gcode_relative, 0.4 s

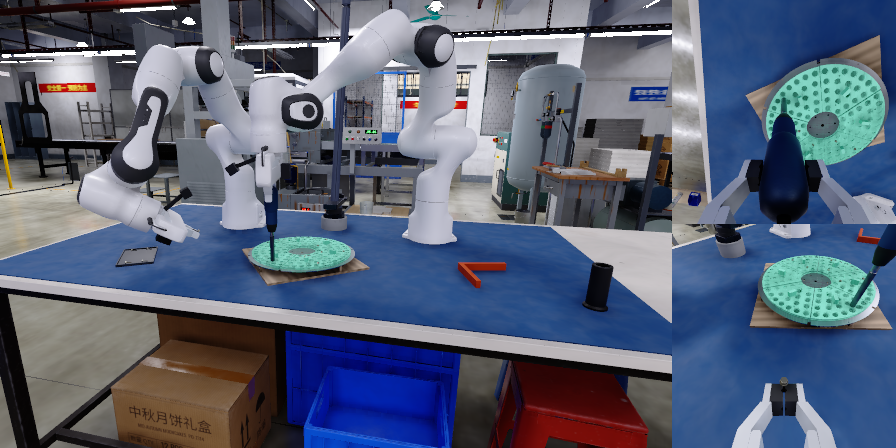R 503 -279 93, -56 67 -50, 77 64 -1, 2. L 499 -53 209, 1 0 -100, -97 -25 -1, 36. Camera 1406 326 380, -95 -21 -24, -22 97 1

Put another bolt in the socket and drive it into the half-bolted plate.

T1 G91 G1 X-0.4 Y41.7 Z7.5 A9.5 B7.6 C-7.8 S0.3
T2 G91 G1 X0.0 Y0.0 Z0.0 A0.0 B0.0 C0.0 S26.6
